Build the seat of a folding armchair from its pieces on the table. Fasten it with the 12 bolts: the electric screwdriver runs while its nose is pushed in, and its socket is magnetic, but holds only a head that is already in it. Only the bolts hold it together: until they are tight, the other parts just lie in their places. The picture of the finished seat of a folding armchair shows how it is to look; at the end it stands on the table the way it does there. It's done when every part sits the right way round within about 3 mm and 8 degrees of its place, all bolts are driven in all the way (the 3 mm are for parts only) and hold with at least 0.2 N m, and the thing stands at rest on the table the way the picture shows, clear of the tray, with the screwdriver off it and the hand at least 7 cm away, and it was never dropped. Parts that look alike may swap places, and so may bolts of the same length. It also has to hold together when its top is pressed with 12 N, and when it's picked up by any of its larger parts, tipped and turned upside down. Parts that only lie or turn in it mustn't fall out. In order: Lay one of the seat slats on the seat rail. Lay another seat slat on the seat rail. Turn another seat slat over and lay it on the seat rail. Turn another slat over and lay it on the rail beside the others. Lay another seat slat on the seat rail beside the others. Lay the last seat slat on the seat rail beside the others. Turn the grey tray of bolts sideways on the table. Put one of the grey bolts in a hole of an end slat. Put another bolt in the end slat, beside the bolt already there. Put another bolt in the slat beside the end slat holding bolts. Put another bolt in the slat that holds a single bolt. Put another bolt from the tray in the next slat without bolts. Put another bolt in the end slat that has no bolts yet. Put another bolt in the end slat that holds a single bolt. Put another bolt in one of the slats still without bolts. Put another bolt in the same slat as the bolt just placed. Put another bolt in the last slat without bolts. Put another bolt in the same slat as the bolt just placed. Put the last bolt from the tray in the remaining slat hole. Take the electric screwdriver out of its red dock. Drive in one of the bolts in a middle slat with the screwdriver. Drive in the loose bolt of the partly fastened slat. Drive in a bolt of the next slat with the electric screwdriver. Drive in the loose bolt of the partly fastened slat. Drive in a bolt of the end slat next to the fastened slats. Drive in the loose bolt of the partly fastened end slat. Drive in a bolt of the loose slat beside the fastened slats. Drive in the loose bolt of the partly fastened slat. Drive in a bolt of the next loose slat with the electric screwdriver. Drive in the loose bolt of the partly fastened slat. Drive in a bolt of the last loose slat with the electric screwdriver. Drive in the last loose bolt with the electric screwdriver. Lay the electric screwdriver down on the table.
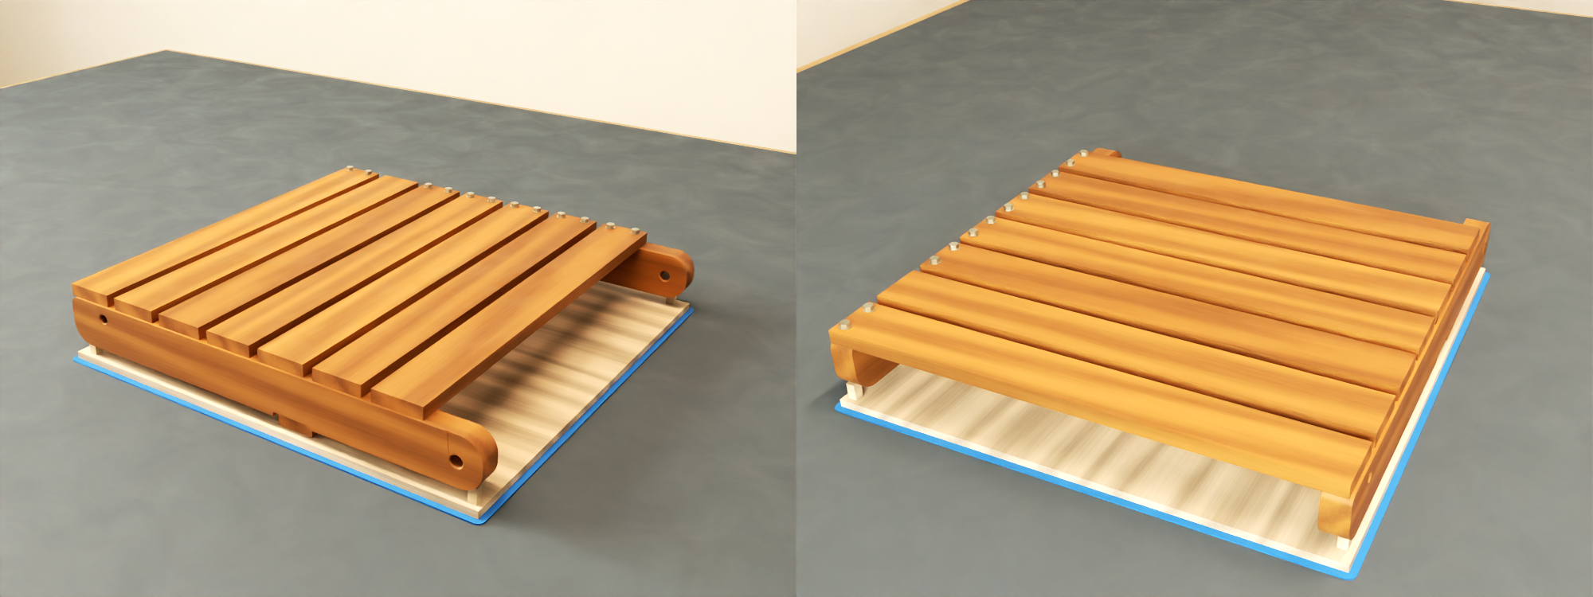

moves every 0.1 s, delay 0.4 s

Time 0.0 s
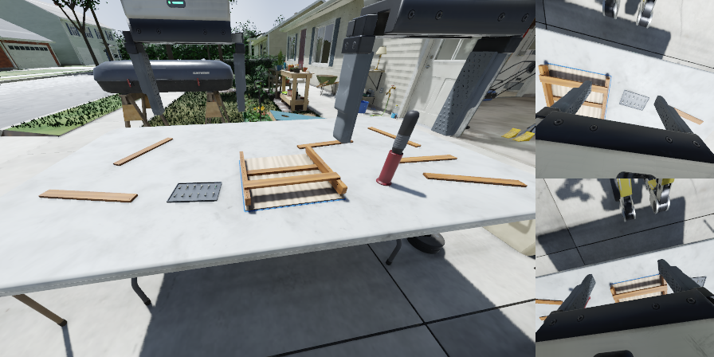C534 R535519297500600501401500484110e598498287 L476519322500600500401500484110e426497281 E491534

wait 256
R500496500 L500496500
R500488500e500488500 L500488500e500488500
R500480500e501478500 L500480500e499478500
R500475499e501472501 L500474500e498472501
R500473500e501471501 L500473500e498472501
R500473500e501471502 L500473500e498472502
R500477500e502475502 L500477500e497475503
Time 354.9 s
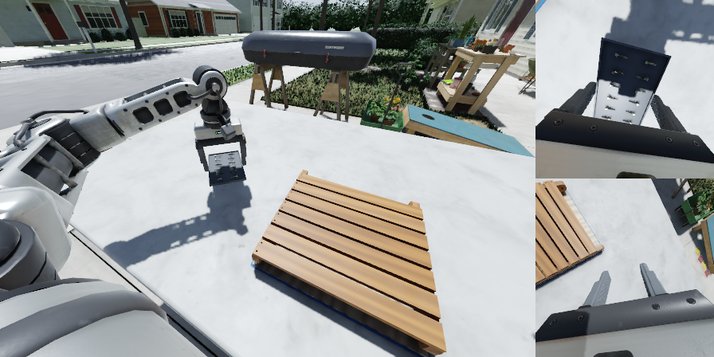C540 R609524301503579561566452558052e625523211 L471581356501600499403501476096e412542318 E528540

L501502494500514500500
L502503494500514500500
L501503494500514500500
L501503493500514500500
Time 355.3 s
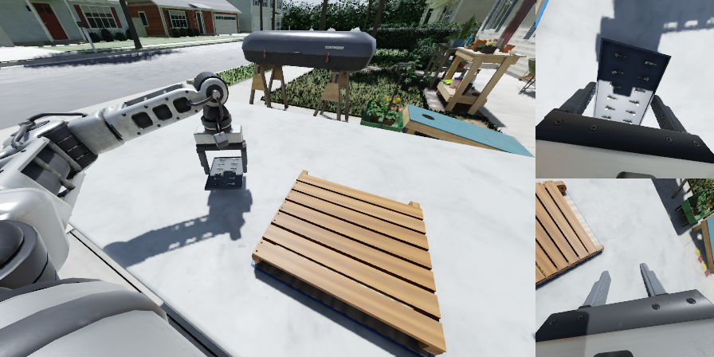C540 R609524301503579561566452558052e625523211 L472583353501600499400501496096e411543317 E528540

L501503493500514499500
L502502493500514499500
L502502494500513500500
L501503494500512500500
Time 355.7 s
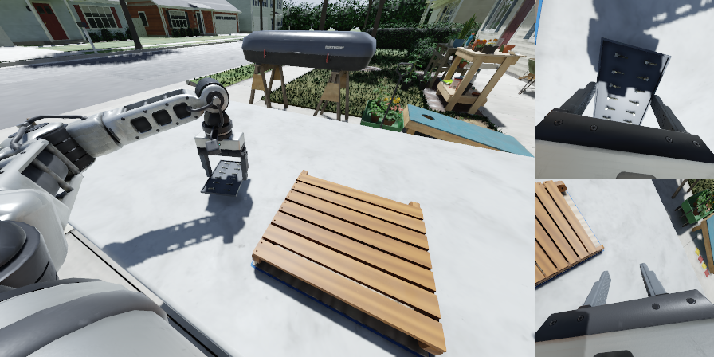C540 R609524301503579561566452558052e625523211 L473586351501600499402501518096e410543317 E528540

L501507495500509500500
L500510497501506500500
L501511498500503500500
L500509499500501500500
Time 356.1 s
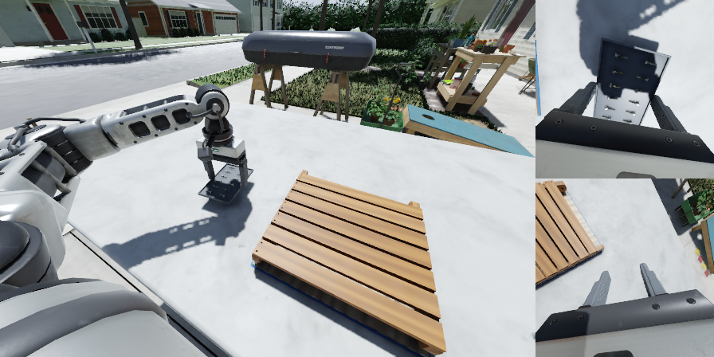C540 R609524301503579561566452558052e625523211 L473588348501600499407501537096e409544316 E528540

L500504500
hold
hold
hold
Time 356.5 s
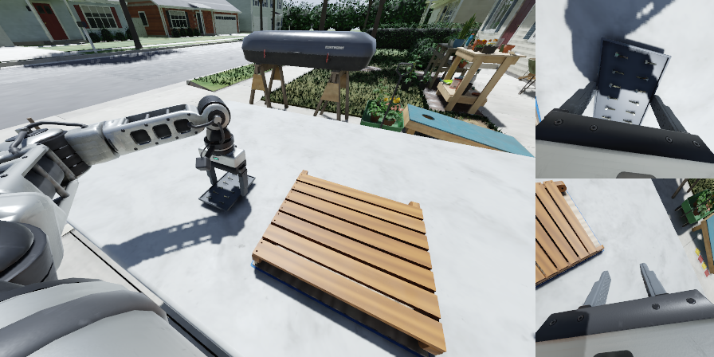C540 R609524301503579561566452558052e625523211 L474594347501600499411501545096e409545315 E528540

hold
hold
hold
hold
L500497499500501500500
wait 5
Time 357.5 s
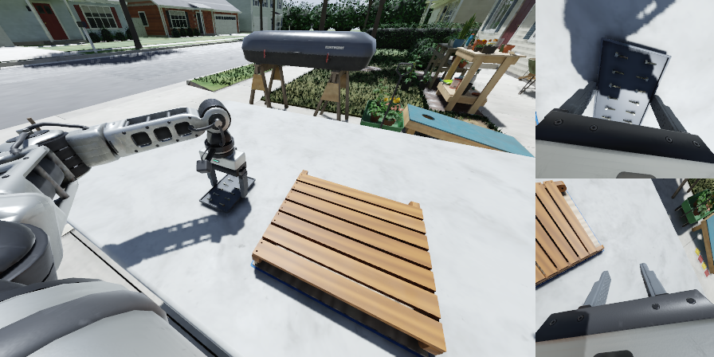C540 R609524301503579561566452558052e625523211 L473595347501600499411501545096e408545315 E528540

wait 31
L500499500
L500501500
L500502500
L501501500
L500500500
L500499500
hold
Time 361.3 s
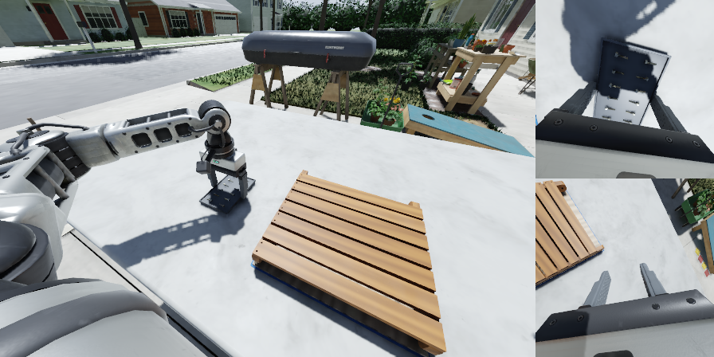C540 R609524301503579561566452558052e625523211 L473596347501600499411501545096e408546315 E528540

L500502500500500499514
hold
hold
hold
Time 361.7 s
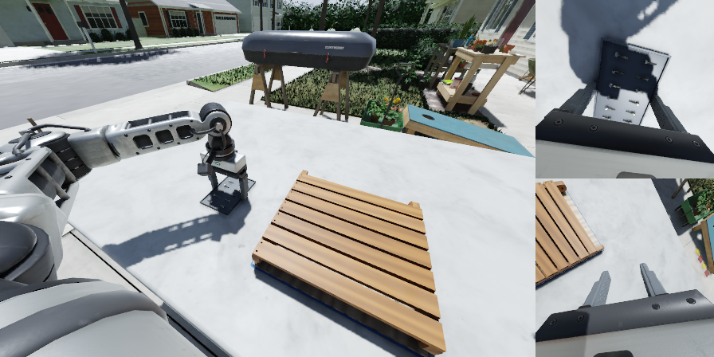C540 R609524301503579561566452558052e625523211 L473597347501600499411501545096e409546315 E528540

L500500499
L499490499
L499479500499499500500
L499478502498494498500
L499486503496489496460
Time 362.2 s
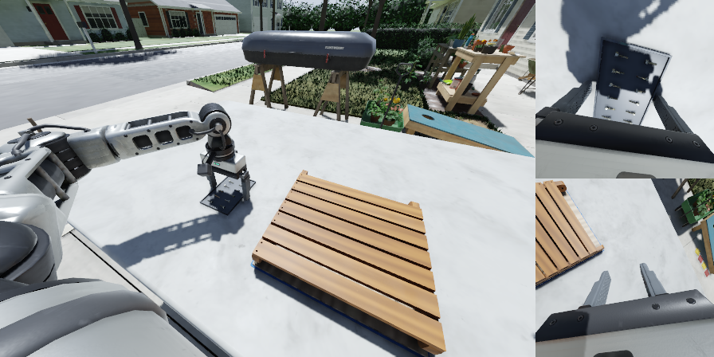C540 R609524301503579561566452558052e625523211 L473597347501600500411501545110e408546315 E528540

L497494504494486494460
L497498505493485493460
L497499505492484493460
L497499505492483493460
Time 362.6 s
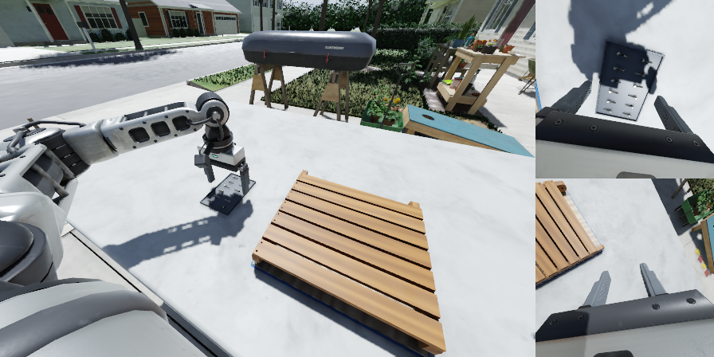C540 R609524301503579561566452558052e625523211 L473590347502600498409503542110e408544315 E528540

L498499506493483493482
L497500506492483493500
L497500505491484494500
L497499505491484494500
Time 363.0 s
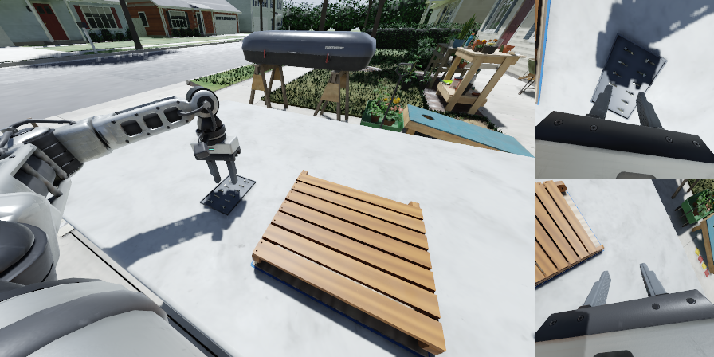C540 R609524301503579561566452558052e625523211 L472589349513599490403515521030e406544314 E528540

L497499506490484495500
L496499506489485495500
L497500505489485495500
L497499505489485496500
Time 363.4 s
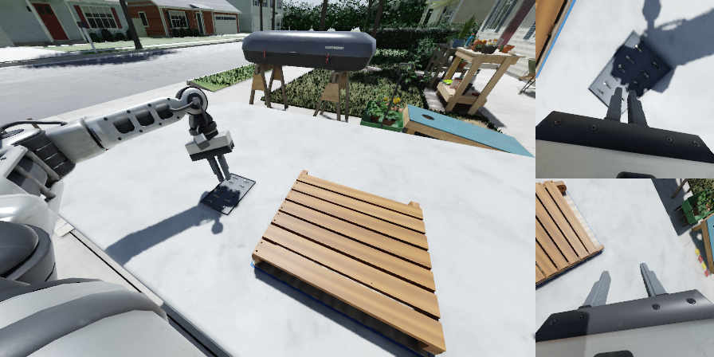C540 R609524301503579561566452558052e625523211 L471588352526595483403525494012e404544312 E528540

L497499506489485496500
L497499506488486496500
L496499506487486496500
L497498505487486496500e502499502
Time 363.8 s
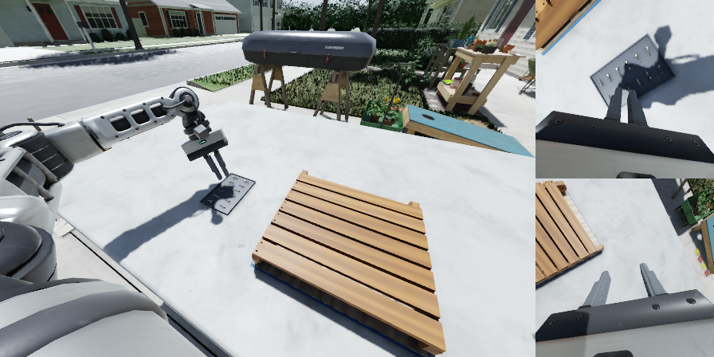C540 R609524301503579561566452558052e625523211 L469588354538589476410530468012e403544311 E528540

L497498505487487497500
L497498505486487497500
L497500506485488498500
L497499506485488498500
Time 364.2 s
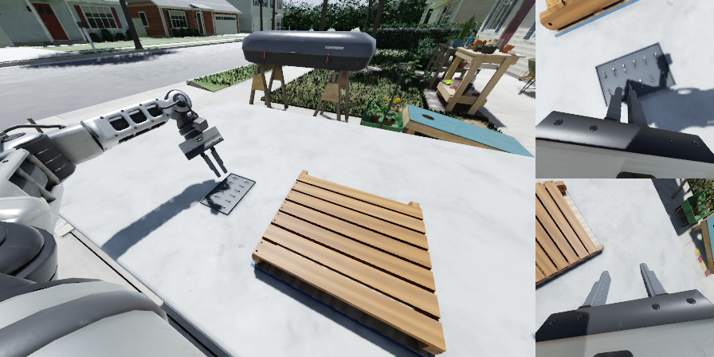C540 R609524301503579561566452558052e625523211 L468588357549582470421526444012e404545311 E528540

L497498506485488497500
L496499506486488497500
L499507504490491498500
L503514500493495499500
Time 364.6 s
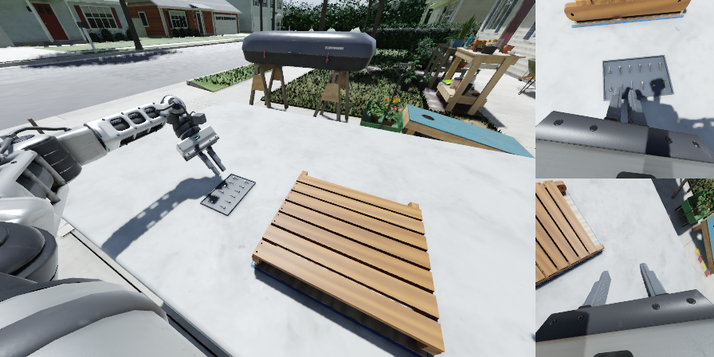C540 R609525301503579561566452558052e625523211 L466588359559573464435516426012e406547313 E528540

L503512499
L501505500499499500500
hold
hold
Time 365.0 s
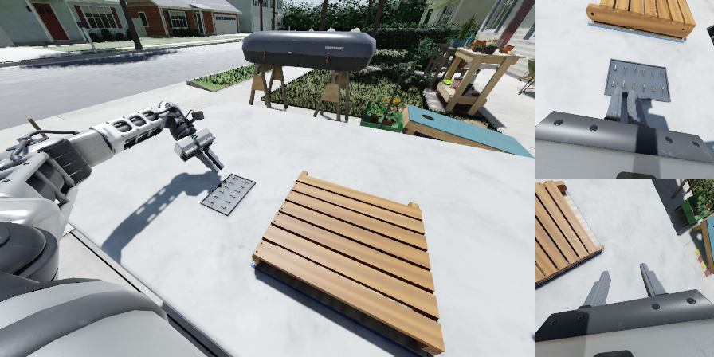C540 R609525301503579561566452558052e625523211 L465588361567563461449502414012e408549314 E528540

hold
hold
hold
hold
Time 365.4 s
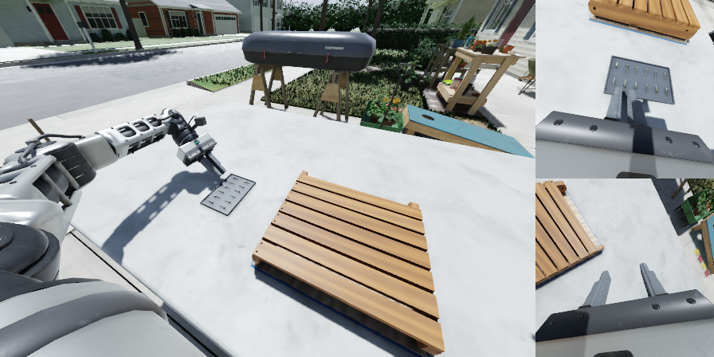C540 R609525301503579561566452558052e625523211 L466591361568561461450499413012e408550314 E528540

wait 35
L503501498
L511502494
L516504490500501500500
L516506490
L512507493
L506506497
L502504499
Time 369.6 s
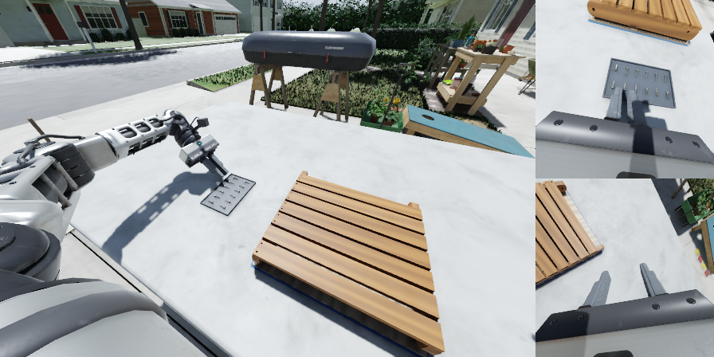C540 R609525301503579561566452558052e625523211 L469592359568561460450500413012e408550314 E528540

L500503500
L500502500
hold
L500501500500500500489
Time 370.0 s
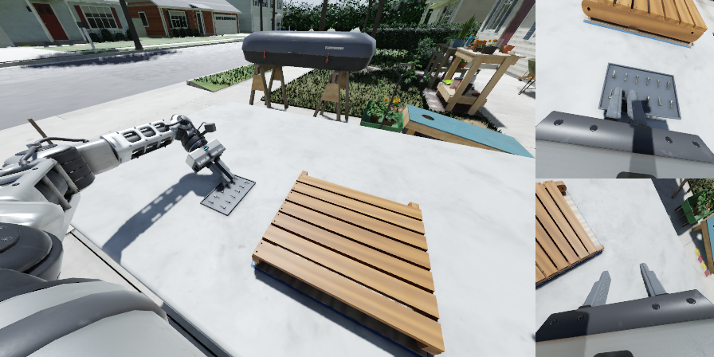C540 R609525301503579561566452558052e625523211 L473594357568562460449500414012e408551313 E528540

hold
hold
hold
hold
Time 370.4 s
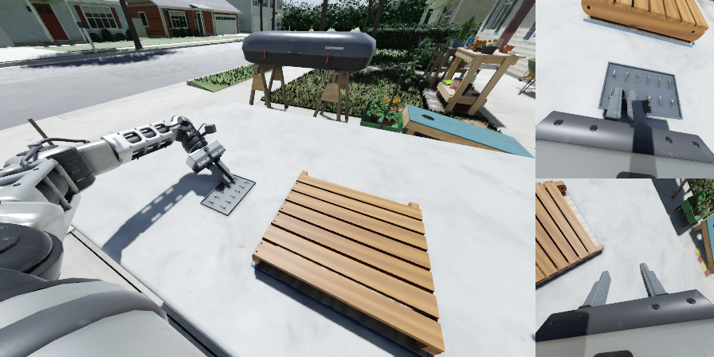C540 R609525301503579561566452558052e625523211 L473595357568561460450500414011e408551313 E528540

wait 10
L500500500
L501493500501500501500
L503483500502501501500
L509481499505501503500
L516487497509502507500
L521492497513503510500
L524494497514503511500
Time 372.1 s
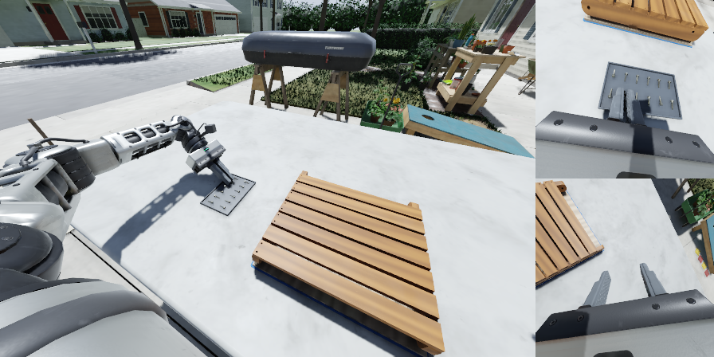C540 R609525301503579561566452558052e625523211 L473594357568562460450500414006e408551313 E528540

L525495497514503511500
L525495498514504511500
L525495498514504512500e514493512
L525495497514504512500
